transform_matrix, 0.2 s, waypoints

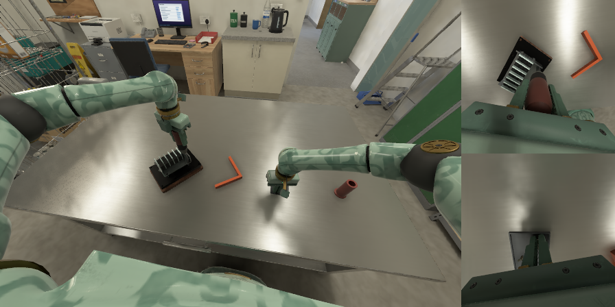R 475 -129 15, 0 0 -100, -18 98 0, 5. L 516 278 206, 0 0 -100, -33 -94 0, 37. Base. Head 10 50. Camera 136 13 624, 63 11 -76, 17 -98 0
right matrix: -0.983 -0.184 0.004 0.475 -0.184 0.983 -0.002 -0.129 -0.003 -0.002 -1.000 0.015; gripper: 0.005
left matrix: 0.943 -0.334 0.000 0.516 -0.334 -0.943 0.005 0.278 -0.001 -0.005 -1.000 0.206; gripper: 0.037
base: 0.000 0.000 0.000
head: 0.174 0.871

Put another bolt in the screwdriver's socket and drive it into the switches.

right matrix: -0.983 -0.182 0.004 0.476 -0.182 0.983 -0.002 -0.128 -0.003 -0.003 -1.000 0.015; gripper: 0.006
left matrix: 0.942 -0.335 -0.002 0.516 -0.335 -0.942 -0.001 0.278 -0.001 0.002 -1.000 0.200; gripper: 0.027
